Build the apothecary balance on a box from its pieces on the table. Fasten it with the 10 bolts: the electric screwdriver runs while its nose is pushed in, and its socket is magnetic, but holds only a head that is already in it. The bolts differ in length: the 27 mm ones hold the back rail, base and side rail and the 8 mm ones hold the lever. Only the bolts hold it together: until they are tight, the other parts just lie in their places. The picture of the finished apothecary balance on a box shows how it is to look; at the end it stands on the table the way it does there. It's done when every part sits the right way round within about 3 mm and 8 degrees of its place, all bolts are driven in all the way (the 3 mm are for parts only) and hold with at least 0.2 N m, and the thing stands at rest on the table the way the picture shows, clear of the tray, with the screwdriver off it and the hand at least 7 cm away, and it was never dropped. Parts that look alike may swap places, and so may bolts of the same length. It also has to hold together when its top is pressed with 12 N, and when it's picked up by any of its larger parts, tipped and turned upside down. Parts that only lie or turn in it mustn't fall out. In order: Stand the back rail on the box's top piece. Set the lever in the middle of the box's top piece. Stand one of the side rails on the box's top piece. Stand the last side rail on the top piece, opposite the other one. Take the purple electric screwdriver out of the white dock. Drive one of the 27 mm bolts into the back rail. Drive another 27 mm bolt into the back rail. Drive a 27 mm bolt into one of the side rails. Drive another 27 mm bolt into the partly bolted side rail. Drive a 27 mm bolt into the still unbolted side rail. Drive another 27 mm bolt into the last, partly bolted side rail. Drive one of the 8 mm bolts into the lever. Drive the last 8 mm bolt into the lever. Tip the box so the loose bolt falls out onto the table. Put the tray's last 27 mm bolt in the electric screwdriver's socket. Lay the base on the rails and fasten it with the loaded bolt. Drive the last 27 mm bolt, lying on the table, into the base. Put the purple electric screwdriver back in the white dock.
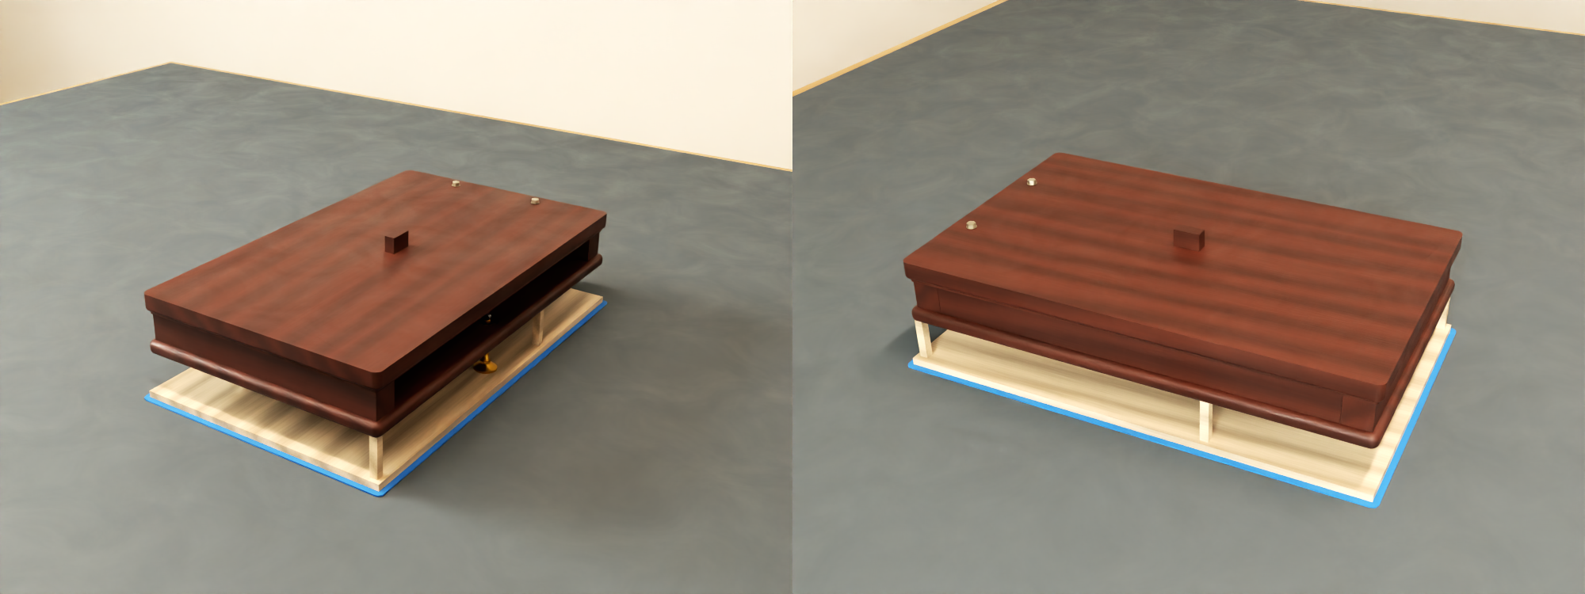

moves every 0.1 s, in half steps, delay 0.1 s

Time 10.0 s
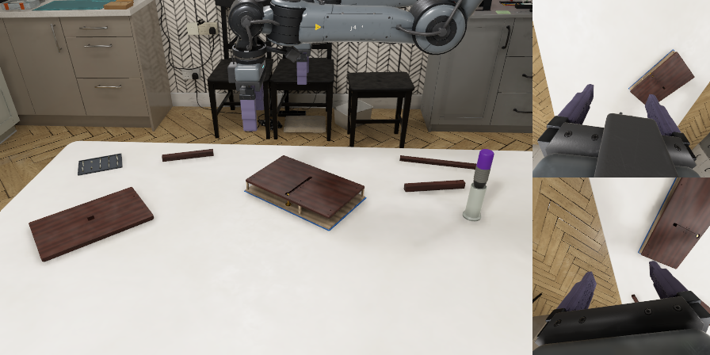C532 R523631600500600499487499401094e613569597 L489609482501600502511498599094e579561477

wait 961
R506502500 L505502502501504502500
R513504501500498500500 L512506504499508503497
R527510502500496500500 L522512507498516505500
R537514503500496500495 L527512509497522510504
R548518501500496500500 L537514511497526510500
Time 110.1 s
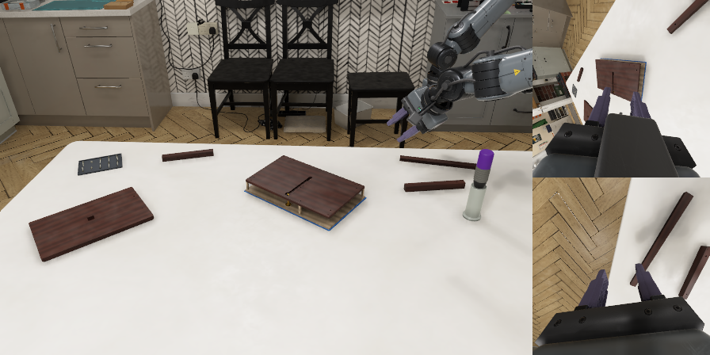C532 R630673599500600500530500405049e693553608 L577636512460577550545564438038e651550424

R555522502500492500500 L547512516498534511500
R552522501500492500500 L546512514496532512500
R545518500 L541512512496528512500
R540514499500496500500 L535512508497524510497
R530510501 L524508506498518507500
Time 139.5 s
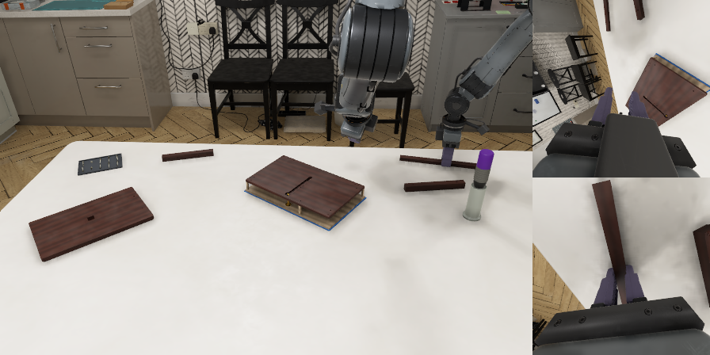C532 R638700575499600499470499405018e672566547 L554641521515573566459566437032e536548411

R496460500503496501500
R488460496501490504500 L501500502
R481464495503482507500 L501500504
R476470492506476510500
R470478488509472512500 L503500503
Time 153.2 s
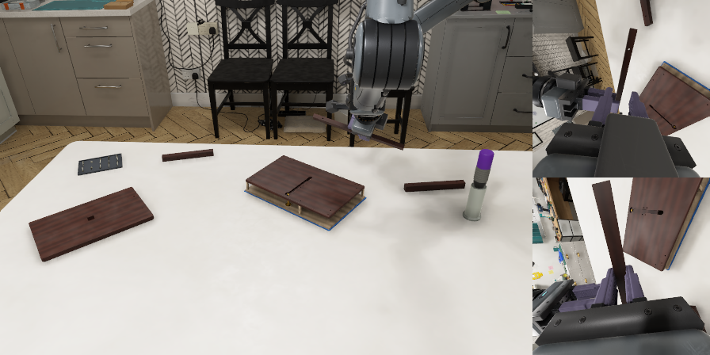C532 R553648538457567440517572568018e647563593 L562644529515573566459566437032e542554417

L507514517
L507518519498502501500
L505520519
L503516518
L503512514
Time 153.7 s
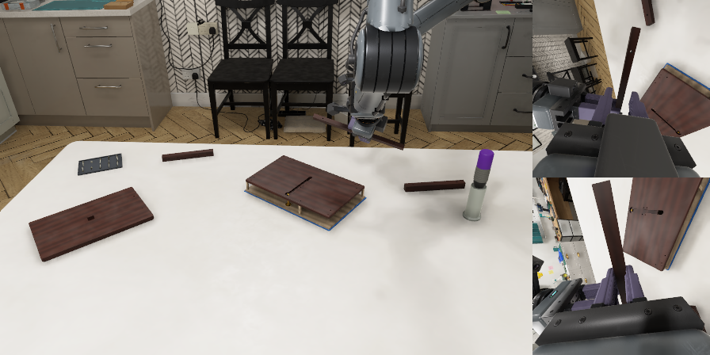C532 R553648538457567440517572568018e647563593 L563648533515574566458565437032e544558422

L503512507
L500508506
L500504504
hold
hold
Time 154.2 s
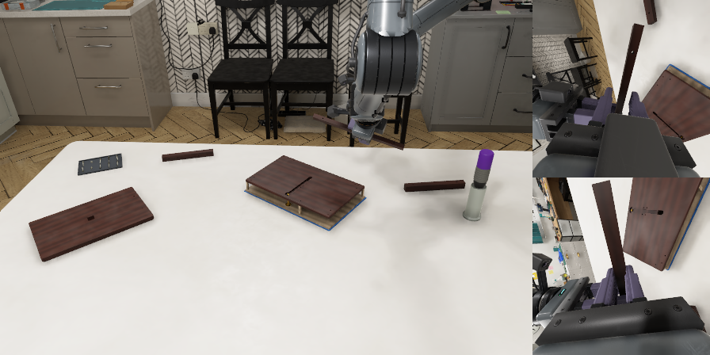C532 R553648538457567440517572568018e647563593 L564651536515574566458565437032e545560425

L500500500501500502468
hold
L502500499500500500500
hold
hold
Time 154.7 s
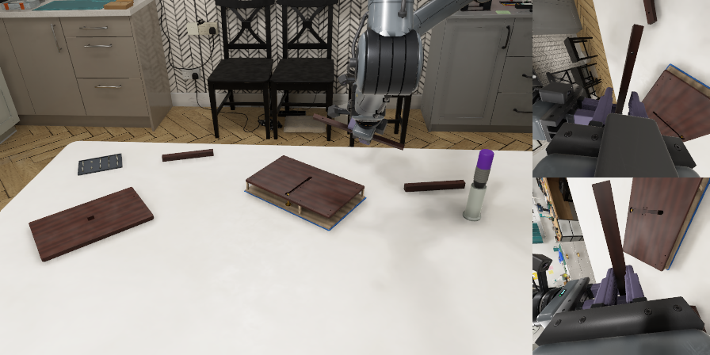C532 R553648538457567440517572568018e647563593 L564651536515574566458565437024e545560425

hold
hold
hold
L498500501
hold
hold
L500500500
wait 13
R499500498500500500524
hold
hold
hold
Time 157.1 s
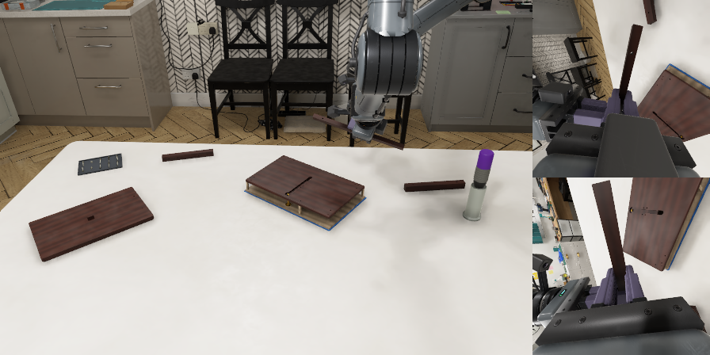C532 R553648538457567440517572568018e647563593 L564651535515574566458565437010e545560425

hold
hold
R501500502
R504494505
R506486510
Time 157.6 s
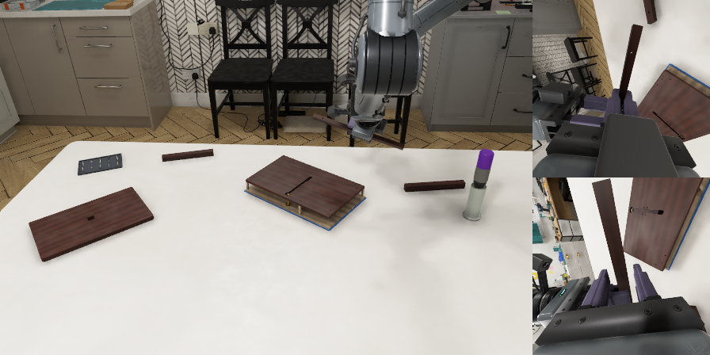C532 R553648538457567440517572568042e647563593 L564651536515574566458565437010e545560425

R514478520 L498502501498500501500
R522472528 L494504502496500501500
R527470530 L488510509491502504500
R527470530 L481518512485504506500
R524478529 L471524520477506507500
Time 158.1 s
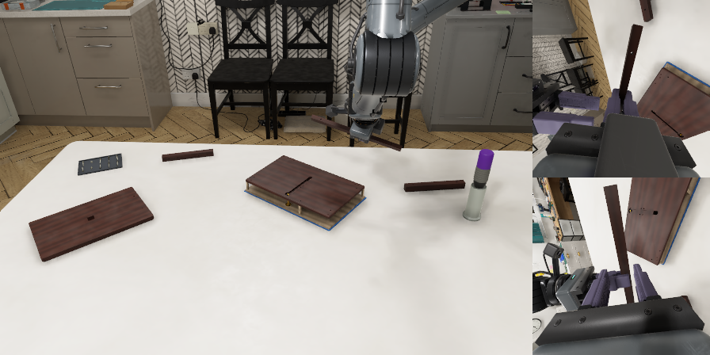C532 R559641544457567440517572568042e653560598 L562653537514578562456561434010e544561426

R523486525 L462530523471508509500
R523488525 L458536525468508510500
R523490525 L458540525466508511500e492528574
R522492524 L459540527466508513500
R521492522 L457540527466508513500
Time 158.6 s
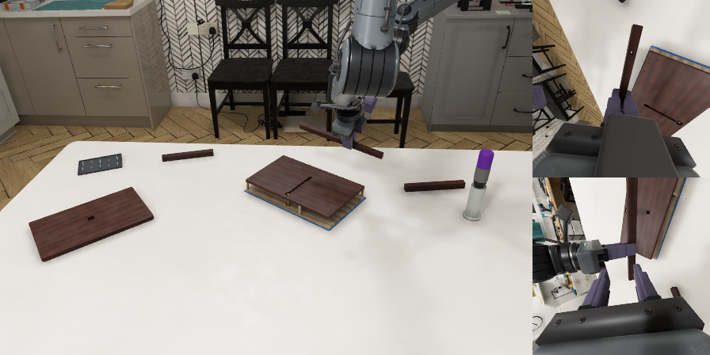C532 R565637551457567440517572568042e660555603 L551662543510593536446536424010e541568442

R521492520e521490505 L457538527466508511500
R521492522 L461534526468508510500
R518494519 L467530521469508510500
R513496516 L470524516474506510500
R511496511 L479516512481504507500
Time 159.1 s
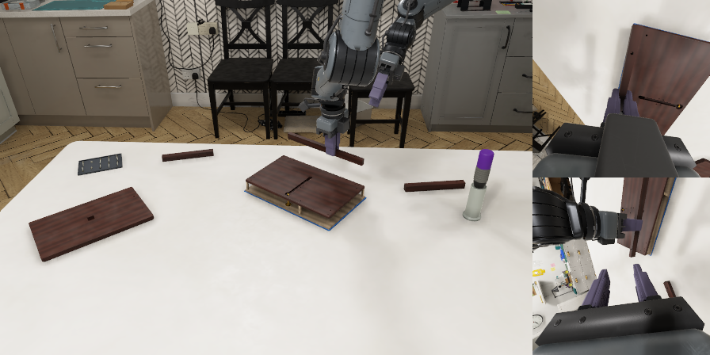C532 R571635557457567440517572568042e665552605 L541672550501600507438506422010e538572467

R508498505 L488510507489502504500
R503500503 L494506502
hold
hold
hold
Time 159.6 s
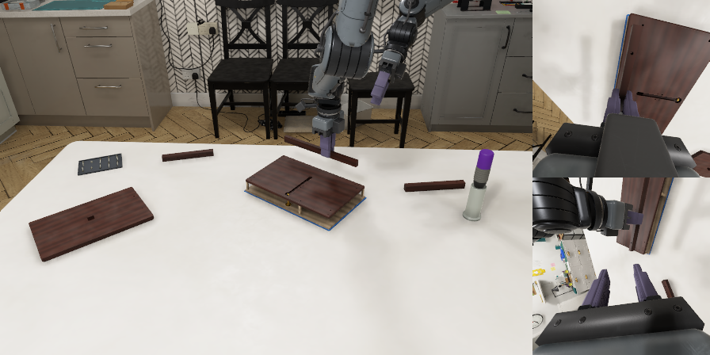C532 R572635558457567440517572568042e666551606 L538674551498600499437498423010e537572475

hold
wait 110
L500502500
L502508499
L502516499
L502528499
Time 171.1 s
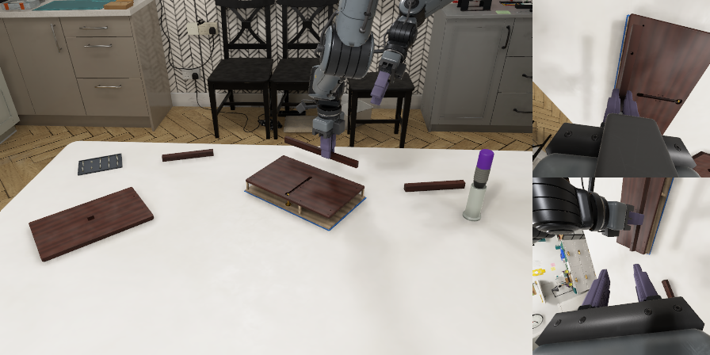C532 R572635558457567440517572568042e666551606 L538675551498600499437499423010e537572476

L502536499
L504538499500502500500
L504536499
L500528500500500500500
R500500500 L499522498
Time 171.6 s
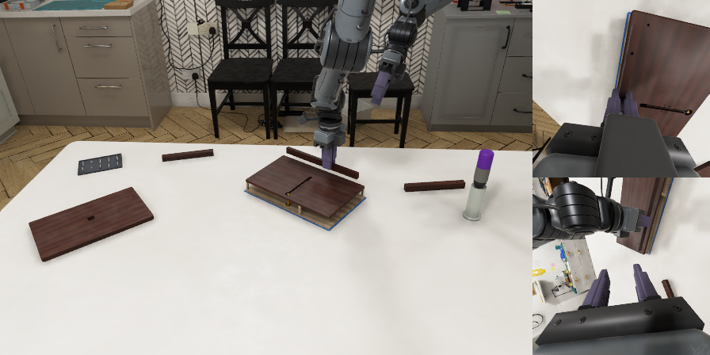C532 R572635558457567440517572568042e666551606 L539685551499600499436498423010e537571483

L499514498
L499508498
hold
hold
hold
hold
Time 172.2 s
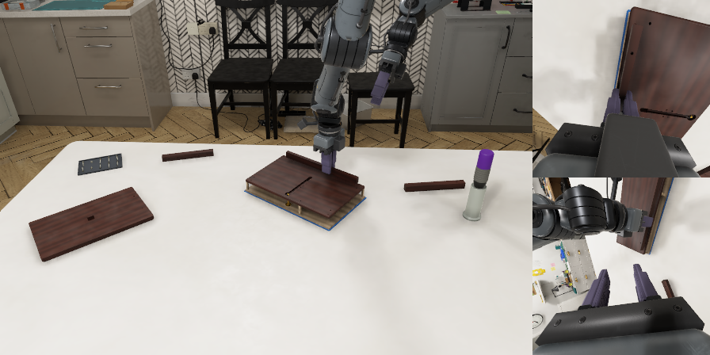C532 R572635558457567440517572568042e666551606 L539688551499600499436498423010e538570486

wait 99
L501502502
L501504502
L498506501
L498506501
L500506500
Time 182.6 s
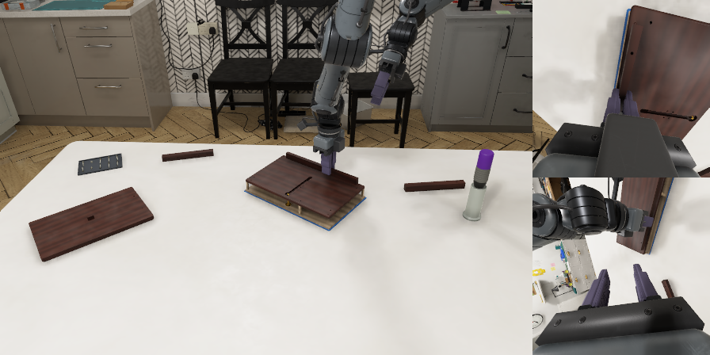C532 R572635558457567440517572568042e666551606 L539689551499600499436498423010e538570487

hold
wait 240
L500502500500500500522
hold
hold
hold
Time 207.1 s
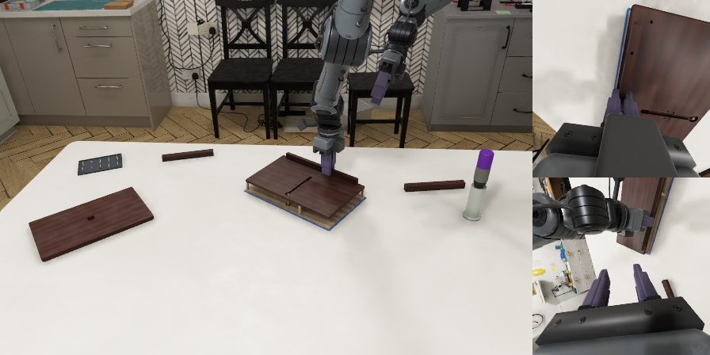C532 R572635558457567440517572568042e666551606 L539689551499600499436498423010e538570488

hold
hold
R502500499 L501500502
R511504500501504497500
R523508499500508496503
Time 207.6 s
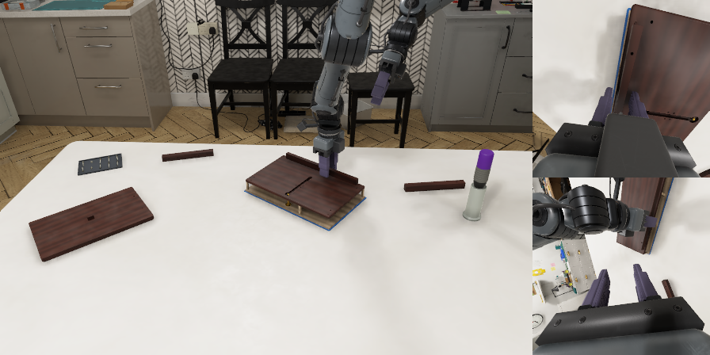C532 R572635558457567440517572568042e667551606 L539690551499600499436498423032e538570489

R544516498501514491500 L500498500
R564524499502520489497 L500496500
R580528497501526487500 L502494499
R590530499500530483492 L500494500
R593528496500530483500 L500492500
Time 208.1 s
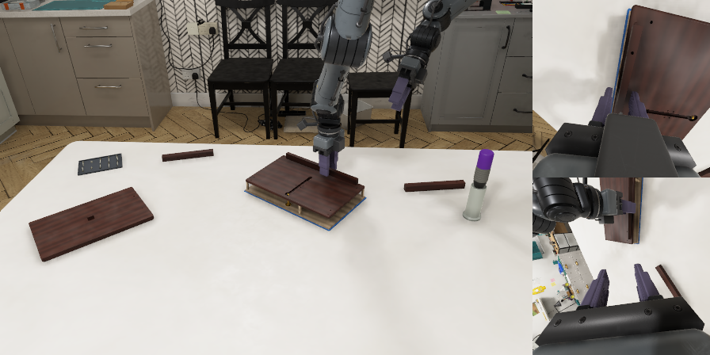C532 R589640558454572449537568563045e679546603 L539689551499600499436498423032e538570488

R592528494502532482495 L499490503
R591530492502532482500 L500492500
R591532492502530482500 L500494500
R592534494502530482500 L499496498
R593534492502532482497 L499494498
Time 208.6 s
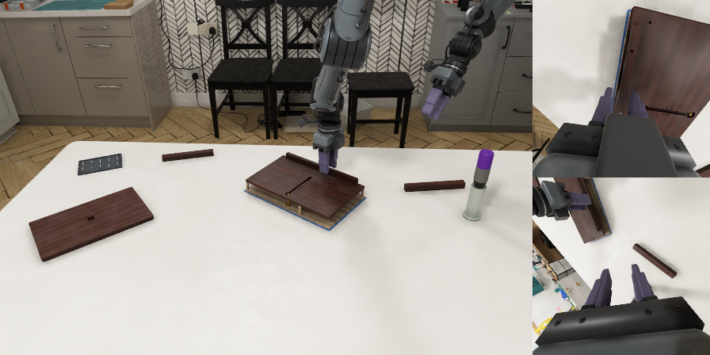C532 R614649556454581463565559548036e694537598 L539686551499600499436498423032e538570485

R595532491502532484507 L502494499
R600530491502532482500 L500492500
R601530495502530482500 L501492502
R599534496502530482497 L501494502
R598532494502532482500 L502494499
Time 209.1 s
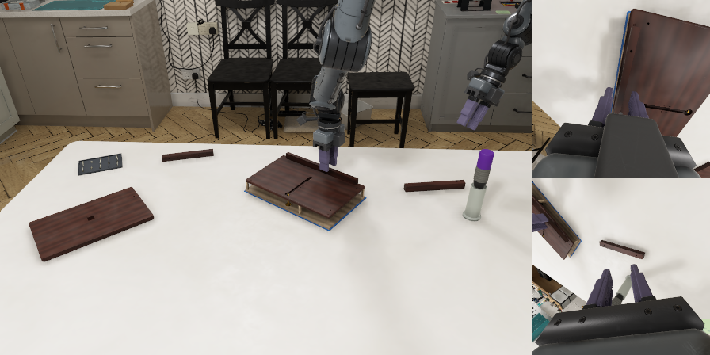C532 R641658555459588477585546526033e703531591 L539685551499600499436498423032e537571483

R598528494502532482496 L499492498e506502489
R598528492502530482506 L499492498
R596528493502530482505 L502492499
R594526493502532482500 L498492501
R595524497502532482500 L500494500
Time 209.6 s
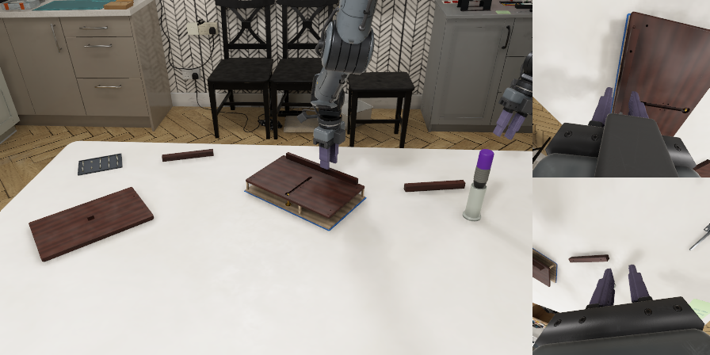C532 R668666553470595489595530499027e708530583 L539682551499600499436499423032e538571481

R598526498502530482500 L501492502
R598530498501530480497 L500492500
R597532495501530480507 L499492498
R600530491502532482500 L500492500
R600528491502532482500 L500494500
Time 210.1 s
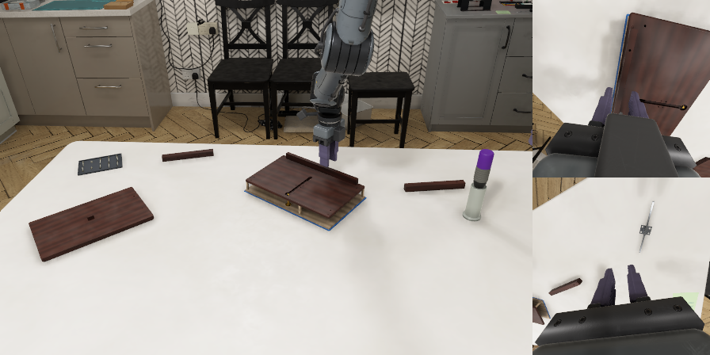C532 R695674552484599497594514470024e710531574 L539680551499600499436499423032e538571479

R598528494502530482500 L500494500
R587524496502526482500 L500494500
R574518497501524485503 L500494500
R552514497500518489500 L500496500
R533510496500510494495
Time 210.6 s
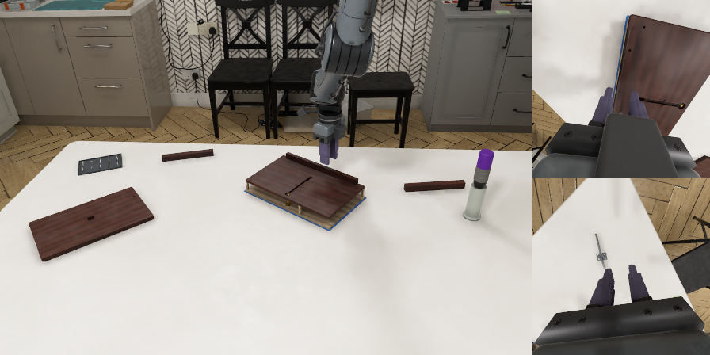C532 R719681551499600500585501447027e708537564 L539678551499600499436498423032e537571478

R514506499500504496500
L498498501
R500500500500500500505
hold
hold
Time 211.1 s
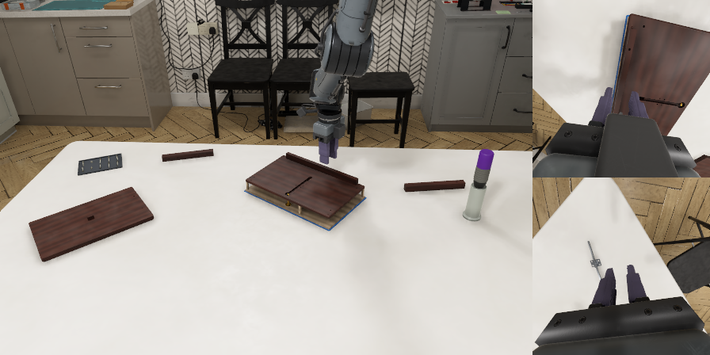C532 R722682550501600500583499444022e707538562 L539678551499600499436498423032e537571478

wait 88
R498500501
R493504505
R483510511
R469516521 L500500500
R457520527
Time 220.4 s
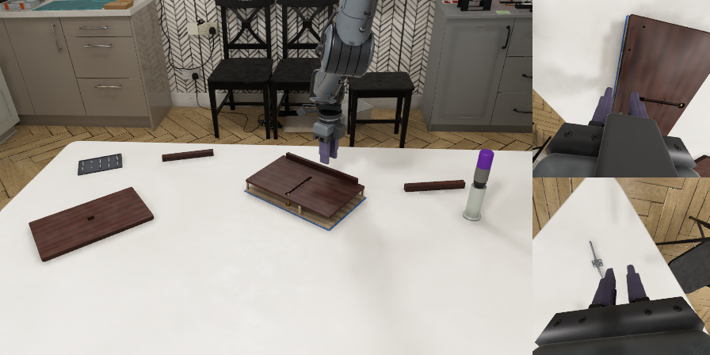C532 R720683552501600500583499444022e707539562 L539678551499600499436498423032e537571478

R452526531
R454532526
R464534518
R479530512499500498500
R490522506
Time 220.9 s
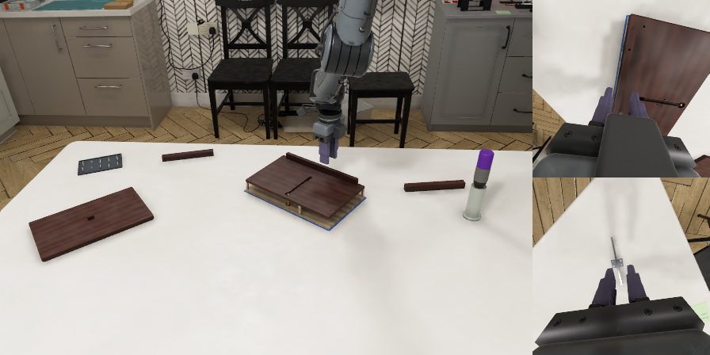C532 R709690559501600500583499444022e701545564 L539678551499600499436498423032e537571478

R497514503
R500508500
hold
hold
hold
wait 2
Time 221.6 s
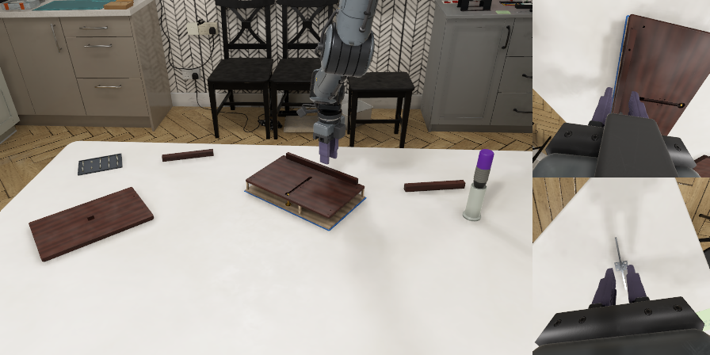C532 R708694559501600500583499444022e698549564 L539678551499600499436498423032e537571478

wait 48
R500502500
R501506502
R501510502
R499518503
R501524502
R500526500
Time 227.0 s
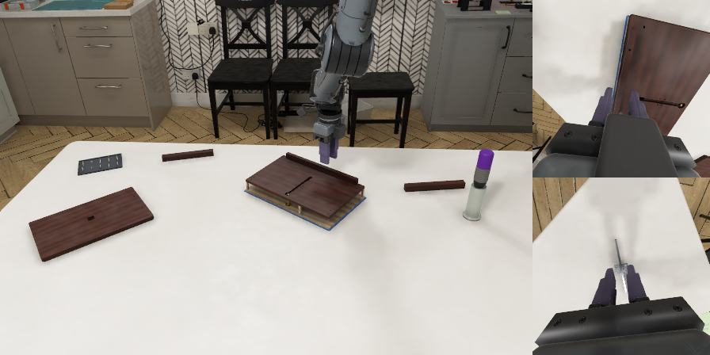C532 R708697560501600500583499444022e695552563 L539678551499600499436498423032e537571478

R499522498
R499512498
R502506499
R503502501500502500500
hold
